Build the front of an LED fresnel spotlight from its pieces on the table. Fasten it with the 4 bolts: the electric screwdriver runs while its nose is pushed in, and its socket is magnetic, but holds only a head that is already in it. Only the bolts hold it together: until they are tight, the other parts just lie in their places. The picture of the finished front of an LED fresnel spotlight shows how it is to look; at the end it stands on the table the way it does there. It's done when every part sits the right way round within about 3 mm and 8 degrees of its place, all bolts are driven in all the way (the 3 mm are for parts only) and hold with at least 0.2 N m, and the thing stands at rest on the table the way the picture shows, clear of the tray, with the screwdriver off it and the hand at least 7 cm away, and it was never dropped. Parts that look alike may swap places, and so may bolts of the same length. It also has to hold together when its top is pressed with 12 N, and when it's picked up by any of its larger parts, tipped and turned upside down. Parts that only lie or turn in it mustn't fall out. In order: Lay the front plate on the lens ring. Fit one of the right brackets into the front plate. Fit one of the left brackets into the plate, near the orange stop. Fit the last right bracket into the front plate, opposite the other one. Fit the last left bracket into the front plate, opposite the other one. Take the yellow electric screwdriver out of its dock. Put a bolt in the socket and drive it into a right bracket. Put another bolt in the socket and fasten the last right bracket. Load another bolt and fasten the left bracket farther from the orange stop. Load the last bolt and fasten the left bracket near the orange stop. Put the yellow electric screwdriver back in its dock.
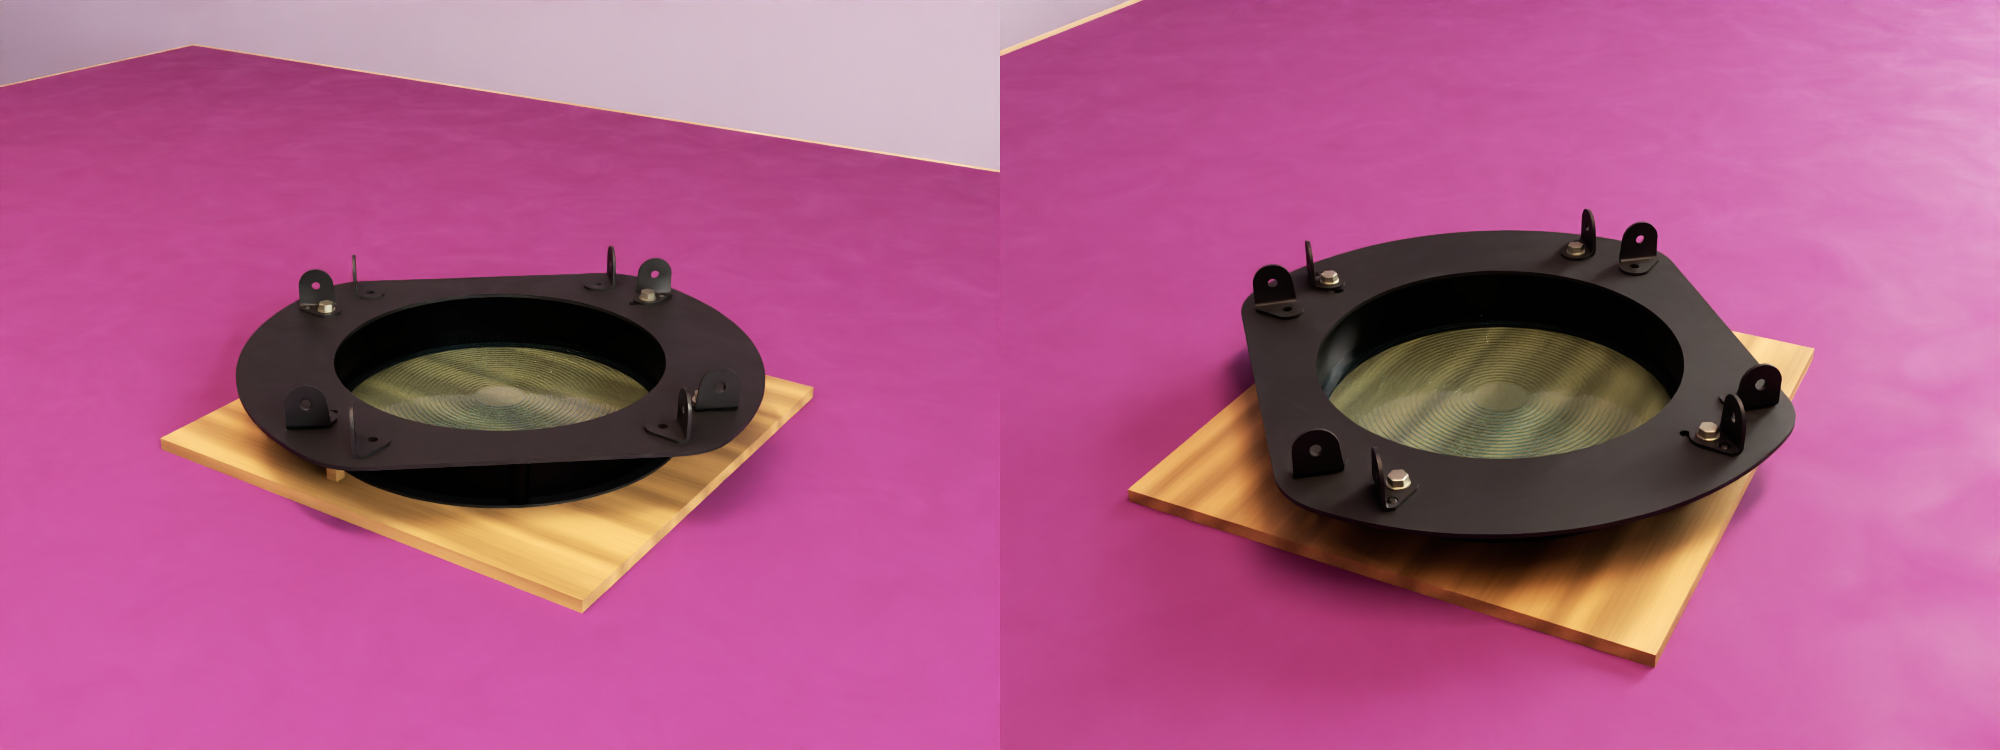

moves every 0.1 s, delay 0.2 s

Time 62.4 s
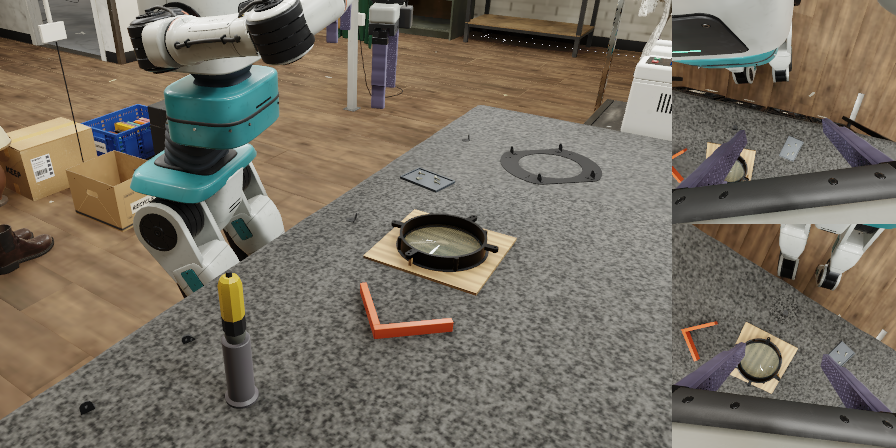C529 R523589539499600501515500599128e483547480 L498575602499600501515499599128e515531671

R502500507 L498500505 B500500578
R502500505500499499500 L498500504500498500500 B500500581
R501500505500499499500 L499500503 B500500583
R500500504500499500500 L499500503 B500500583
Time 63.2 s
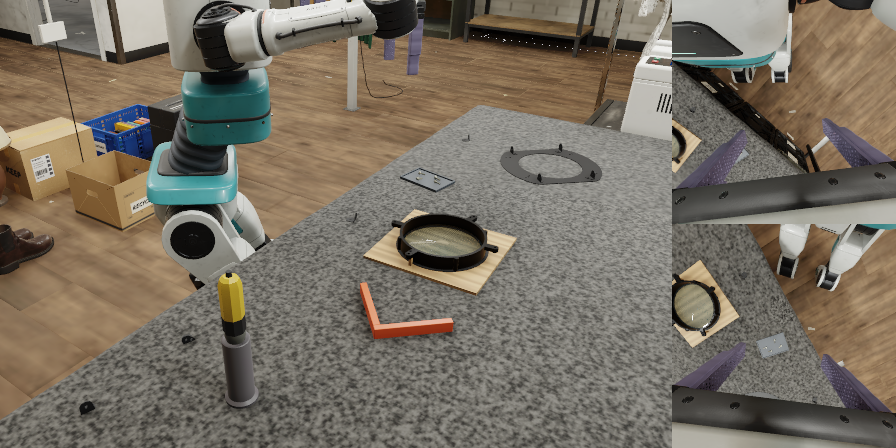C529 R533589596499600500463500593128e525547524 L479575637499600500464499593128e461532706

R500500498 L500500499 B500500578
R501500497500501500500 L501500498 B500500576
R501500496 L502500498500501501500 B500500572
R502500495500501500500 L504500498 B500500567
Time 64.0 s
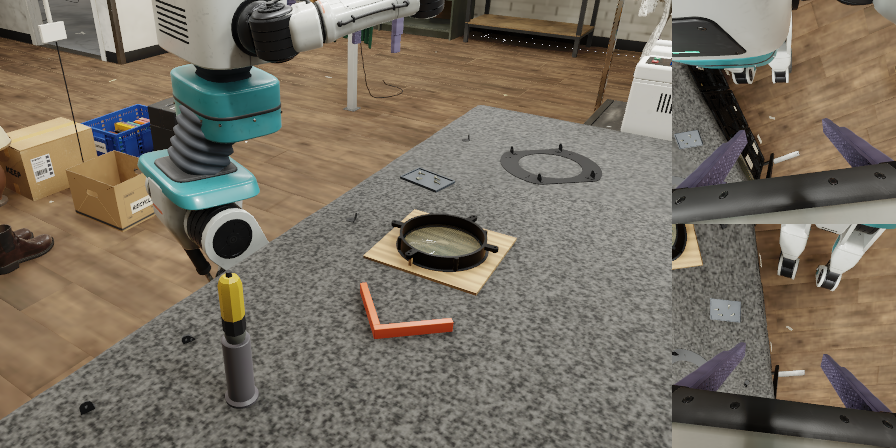C529 R519589638499600499429500571128e542547570 L453575654498600499429499571128e409531709

R506500491501503500500 L506500497500503500500 B500500540
R506500491500503500500 L507500498500503500500 B500500533
R506500490500503500500 L508500497500503500500e506496497 B500500525
R507500490500503500500 L508500497500503500500 B500500518
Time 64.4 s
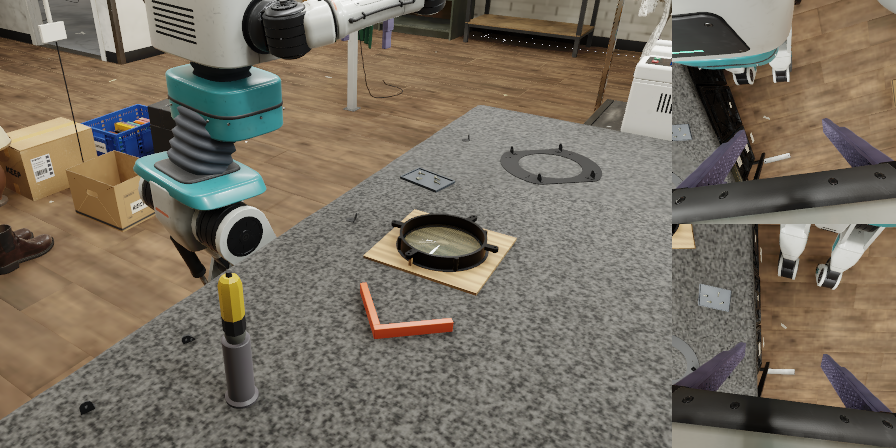C529 R514589646499600499424500565128e545548581 L447575657498600499424499565128e397531706

R507499489500503500500 L508500497501503500500 B500500511
R507500489500503500500 L508500497500503500500 B501500505
R506500490500503500500 L508500497500503500500 B506500501
R505500493 L506500498 B515500500
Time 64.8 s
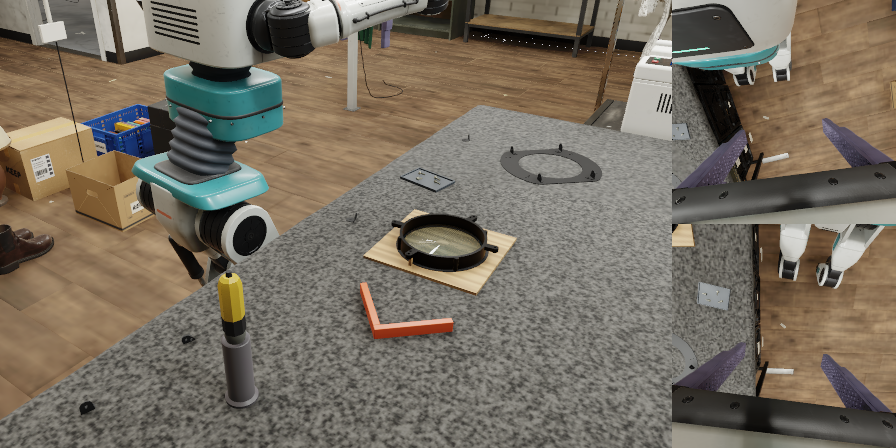C529 R515589645500600500424500565128e547548581 L448575656498600499424499565128e395530704

R504501497499501501500 L504501500500501500500 B525500500
R503501499499501501500 L503501501 B534500500
B543500500
B551500500
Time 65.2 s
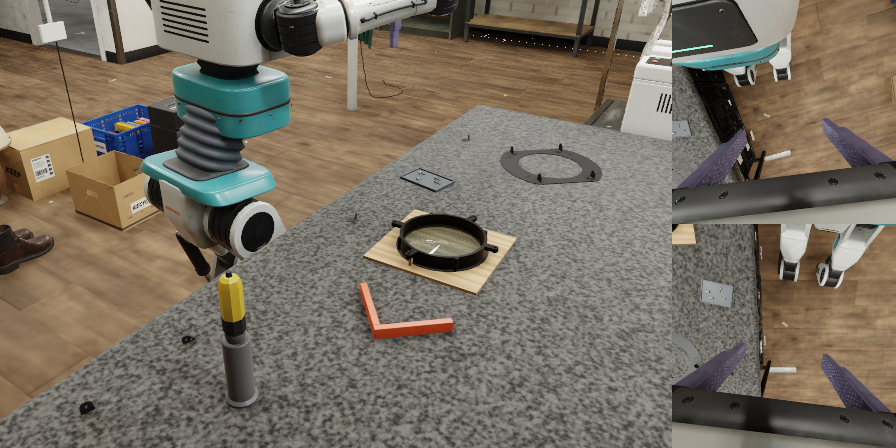C529 R523589649499600499426500567128e555549586 L456575663498600500426499567128e404530711

B557500501
R500501501 B562500501
L500500501 B565500501
B567500500
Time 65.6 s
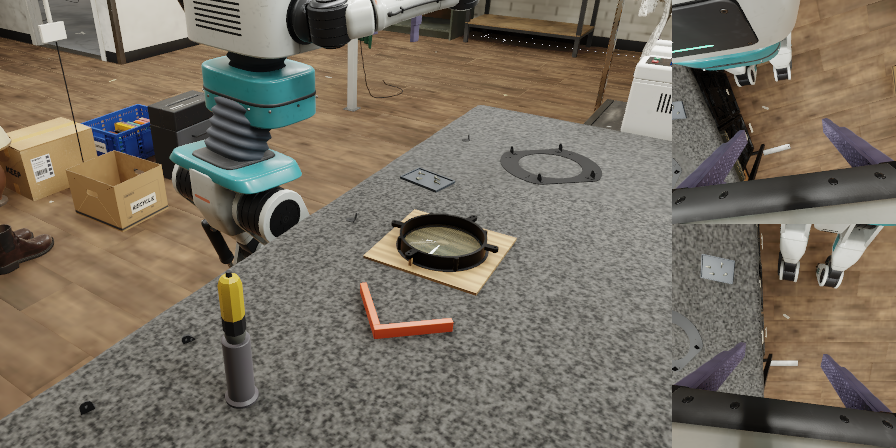C529 R540589667499600499426500567128e571549604 L473575681498600500426499567128e420530729

B568500500
B567500500
B564500501
B560500501
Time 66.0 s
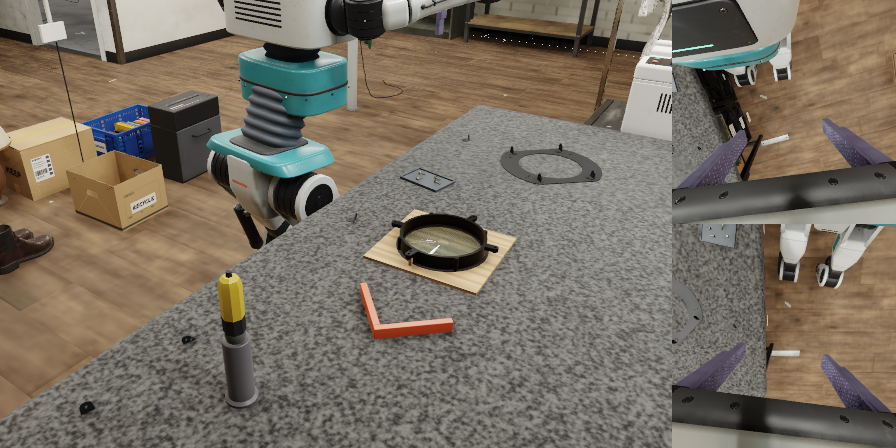C529 R560589689499600499426500567128e591549626 L493575703498600500426499567128e440530751

B555500500
B549500500
B541500500
B532500500
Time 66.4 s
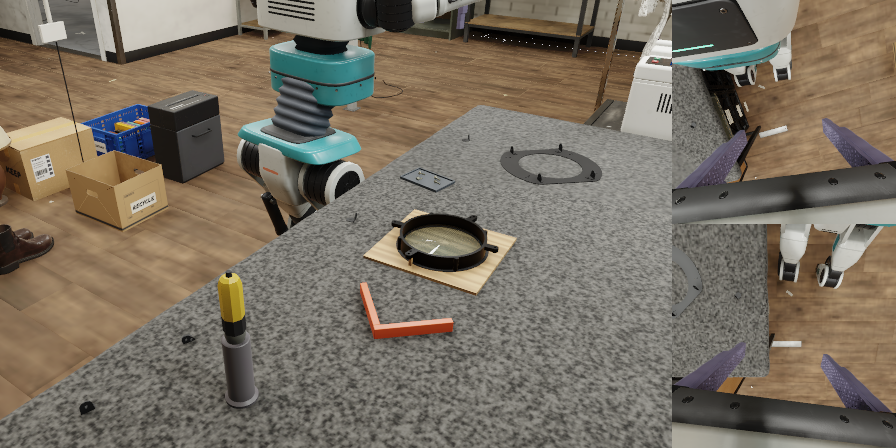C529 R576589708499600499426500567128e608549644 L510575721498600499426499567128e457530769

B522500500
B513500501
B504500499
R500499498 L500500499500501500500 B500500494
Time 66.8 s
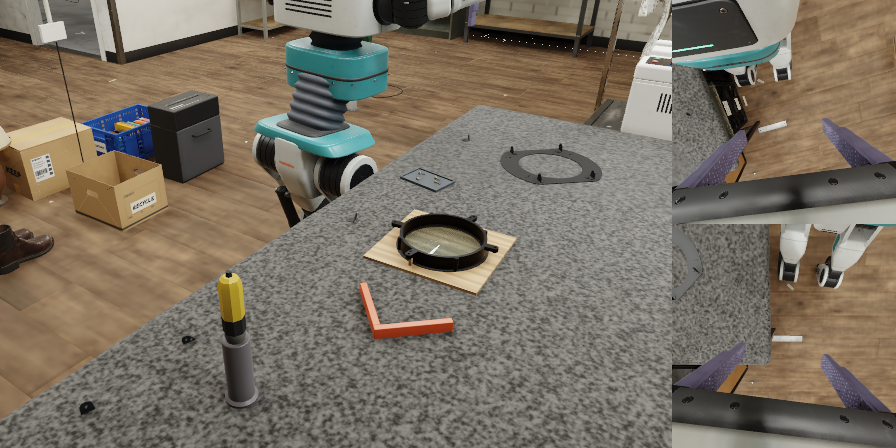C529 R583589716499600499426500567128e615549652 L517575729498600499426499567128e464530777

R502499495501501499500 L503500497500502500500 B499500486
R506500492500503500500 L507500497500503500500 B500500478
R507501489500504500500 L509500497500503500500 B501500469
R507500487500504500500 L509500496500503500500 B501500461
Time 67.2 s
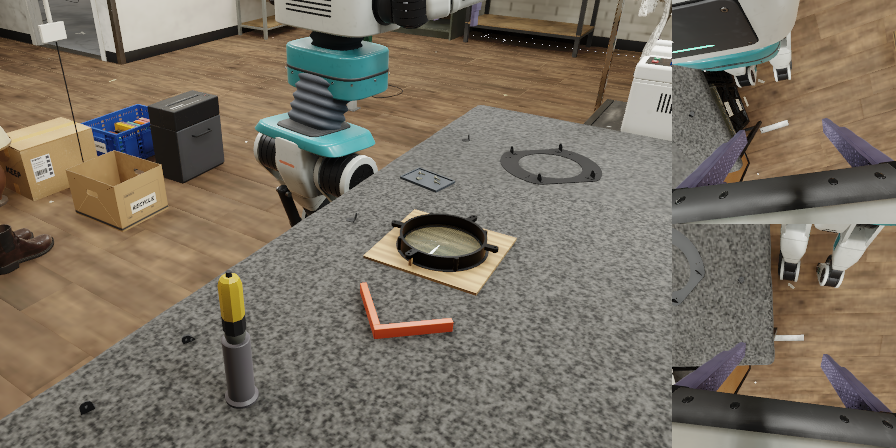C529 R586589710499600499430500571128e615549645 L520575727498600499430499571128e470530777

R506500487500503500500 L509500495500504500500 B501500454
R505500488500503500500 L508500495500504500500 B500500448
R504500489500503500500 L507500496500503499500 B500500442
R503500489500503500500 L506500495500503499500 B500500436
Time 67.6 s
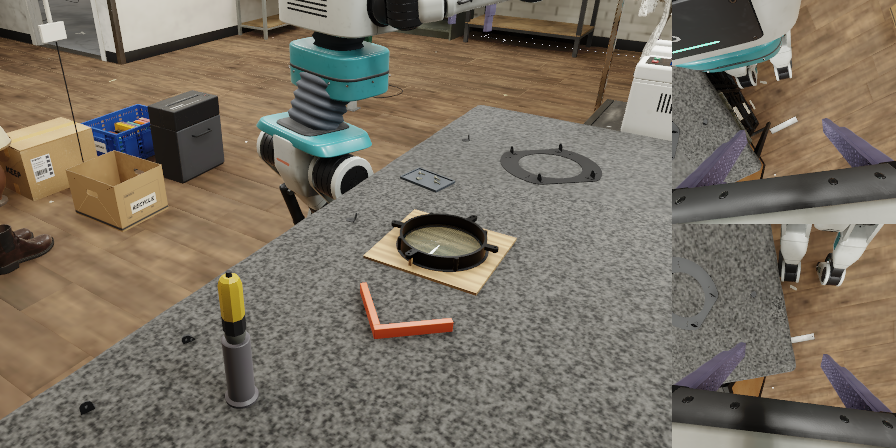C529 R595589691499600500444500583128e614550622 L534575720498600500445499583128e491530777

R502500489500503500500 L506500495500503500500 B500500431
R502500490500503501500 L505500495500502500500 B500500427
R501500491 L504500496500502500500 B500500423
R500500493499502500500 L503499496 B500500420
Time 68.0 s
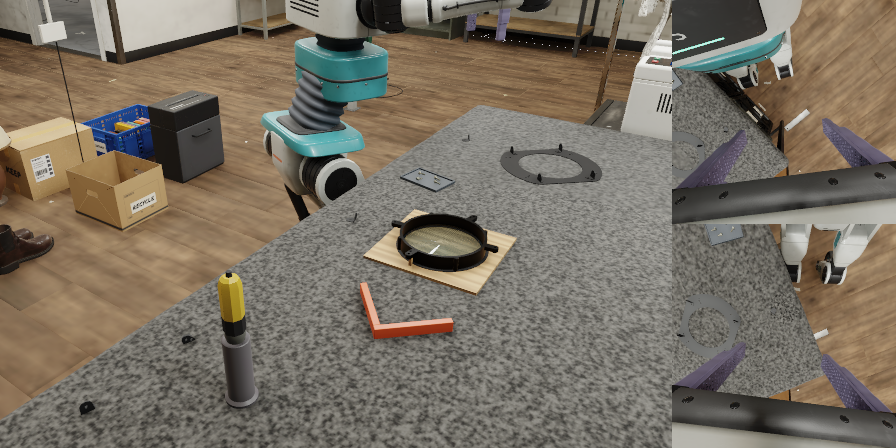C529 R600589664499600500467499594128e603550593 L548575707498600500467499594128e518530773

R500500494e498496495 L502500497500501500500 B500500419
R500500496500501500500 L501500498500501499500 B500500418
R499500498 L501500498500501499500 B500500417
R499500499 B500500418
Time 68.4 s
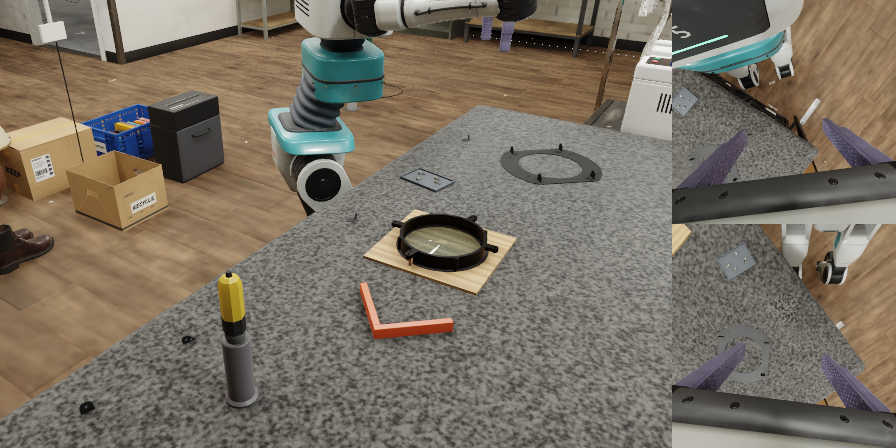C529 R598589634499600500493500600128e583549565 L559575690498600500493499600128e547529761

L500500500 B500500420
R501499501 L499500502 B500500423
R501499503 L499500503500499500500 B500500426
R502500505500499500500 L499500503 B500500429
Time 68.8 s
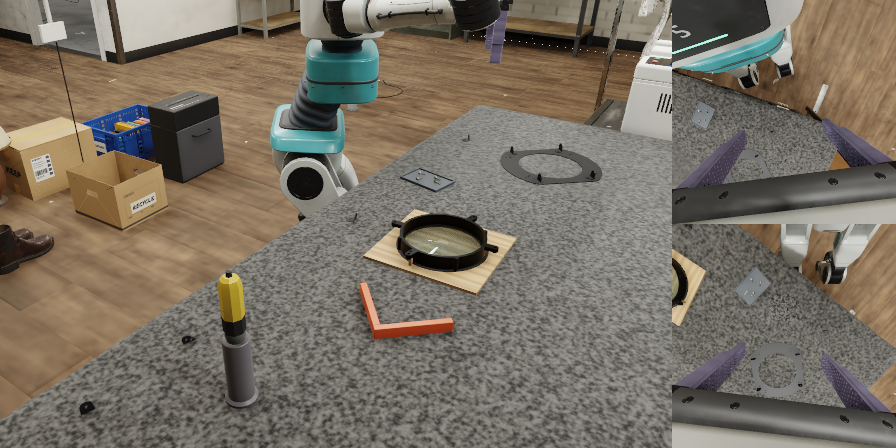C529 R589589609499600501518499598128e558550545 L565575672499600501518499598128e571529744

R503500506500498500500 L499500504500499500500 B500500434
R504500506499498500500 L500500505500498500500 B500500440
R505500507499498500500 L500500506500497500500 B500500446
R506500508500497500500 L500500507500497500500 B500500452
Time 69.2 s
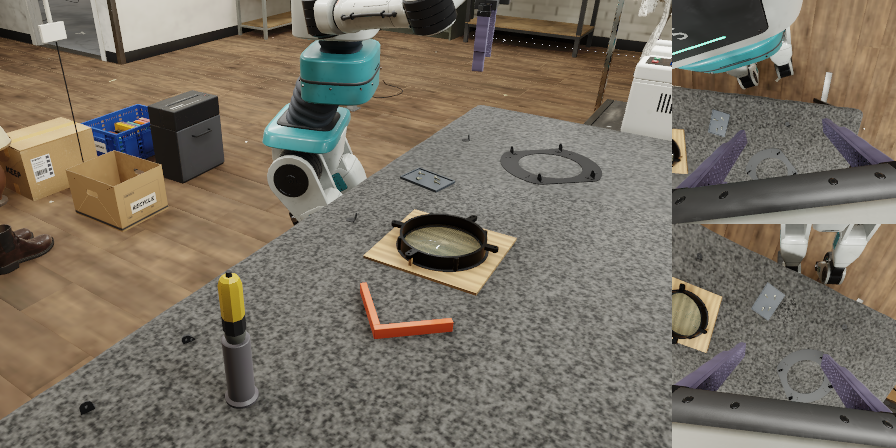C529 R579589592499600501535500594128e536549536 L567575659499600501535499594128e586530728

R507500509500497500500 L500500508500497500500 B500500459
R507500509500497500500 L500500508500497500500 B500500467
R508500510500497500500 L501500509500497500500 B500500476
R509500511500496500500 L501500510500497500500e497498511 B500500484
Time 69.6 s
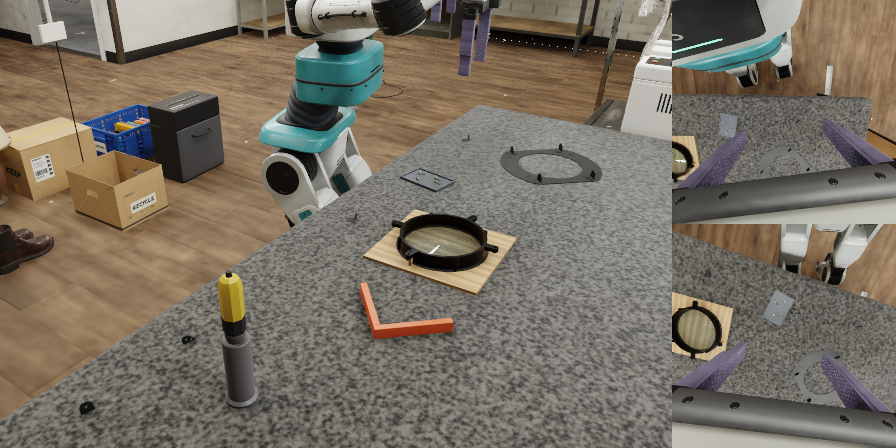C529 R573589584499600500543500590128e524549533 L567575652499600501543499590128e594530718

R509500511500496500500 L500500510500496500500 B500500491
R509500510500497500500 L500500510500496500500
R508500509500497500500 L500500508500497500500
R505500507 L501500506
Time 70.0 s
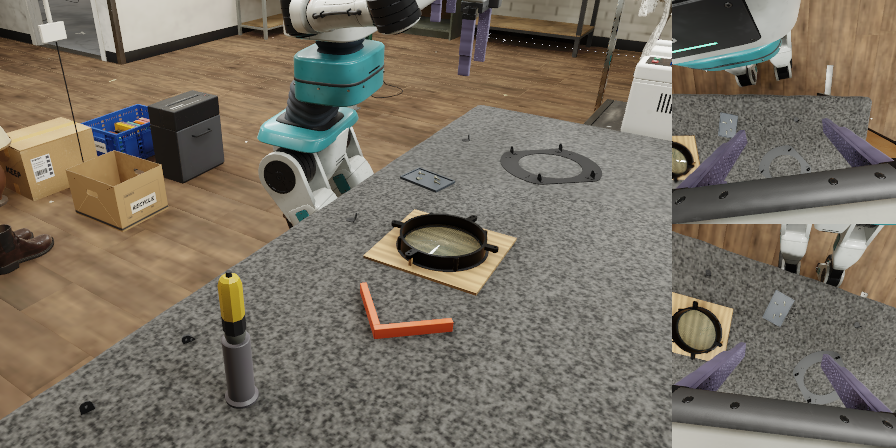C529 R575589586499600501541500591128e525548536 L567575654499600501541499591128e595530719

R503500503500499499500 L500500503500499500500
hold
hold
hold
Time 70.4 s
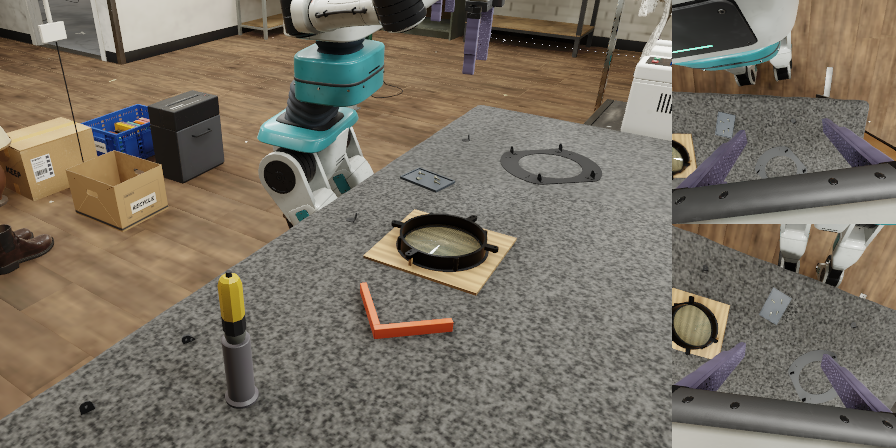C529 R577589588499600501539500592128e526548537 L567575656499600501539499592128e595530721

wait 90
R501501500 L501501500500499500500
R503505501501503500500 L504503499500497500500e499499504
R507511503501506501500e501498501 L509507498499494500500e497498508
R513520505502511501500e502493503 L517513496498489500500e497500512
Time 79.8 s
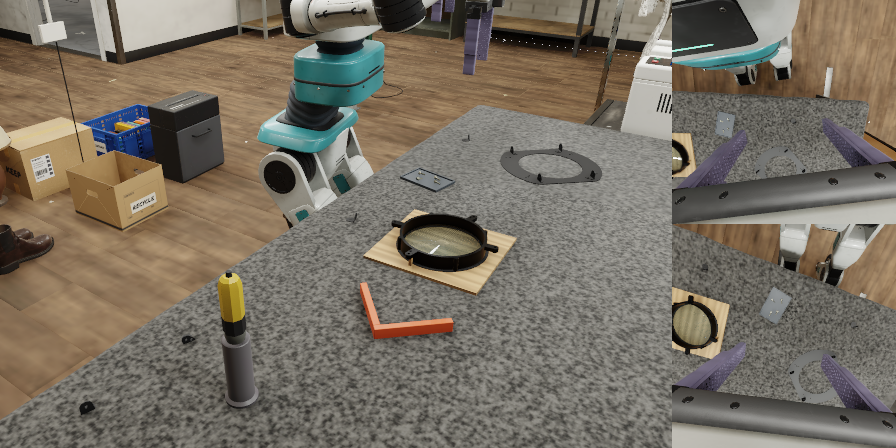C529 R577590588499600501541499591128e526549537 L568576655499600501537499593128e595530722

R520527508503515501473e505495505 L523519495497484500500
R525535510504519502500 L529525493496479500500
R527539511504521502460 L533529492496476501500
R528542512504522502460 L535530492495475501500
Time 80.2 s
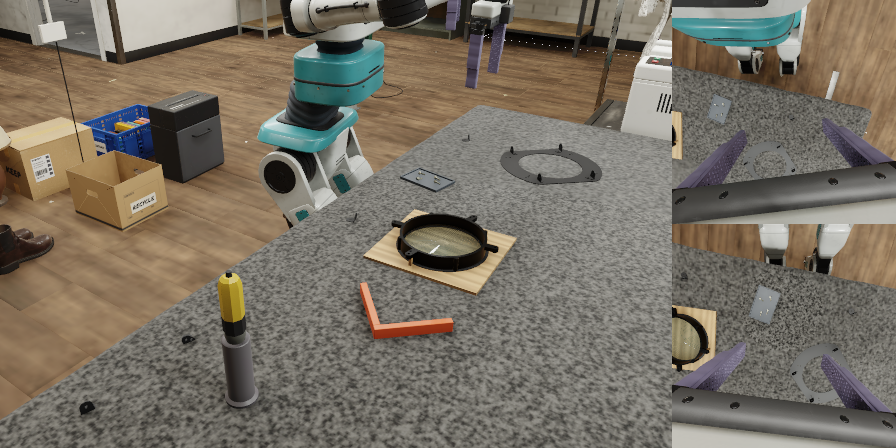C529 R585601591497600505559497580128e530548540 L577584653499600497515503599128e595532727

R529542512504523502460 L536529493495474501500
R528543512504523503472 L535531493495474501500
R527543510504522503500 L535533493495475501460
R527542509504522504500 L536533493495475502460e502515506
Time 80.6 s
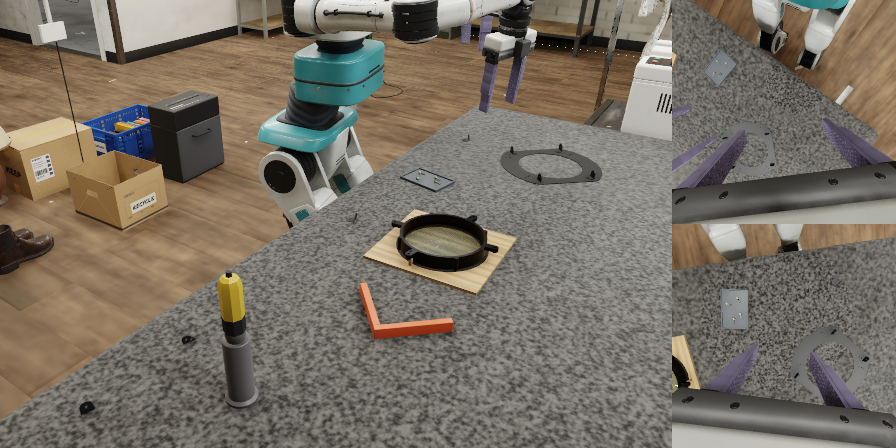C529 R597619596495599512583497556076e537558546 L592597650499600490476509597128e597541731

R527540509504522504500 L537533492495475503460
R525536508503519503500 L536532491495475503500
R522530506502516503500 L535532490495475503500
R516520505502512502500 L535530489495475503460
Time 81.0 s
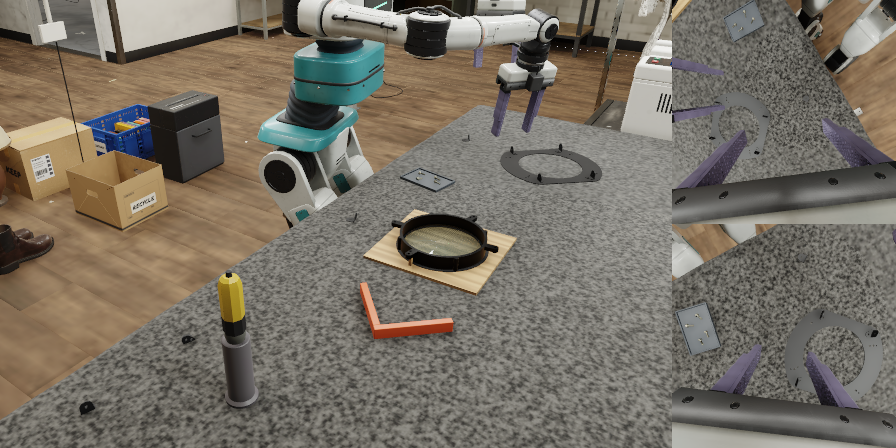C529 R609637599494598519596501527076e544567556 L608612646500599483441513580109e598548732

R509512503501507500500 L536530489495475504460
R504505501 L536530489495475504460
R501502500500501500500 L536531490495476505460
L536531491494476505500
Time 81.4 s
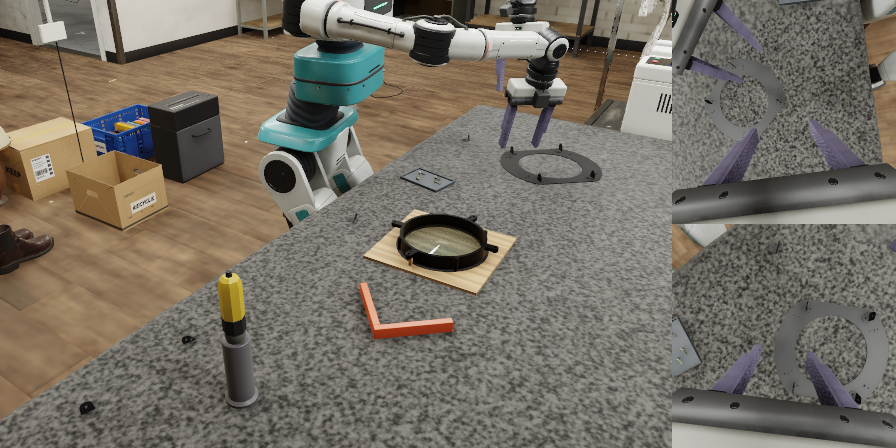C529 R614643601494598521599503515076e547571561 L623626642501597477415513551088e600555729

L536531491494475505460e503515488
Re500498499 L536530491495475506476
L535527491495477506500
R501498500 L530523491495480505500
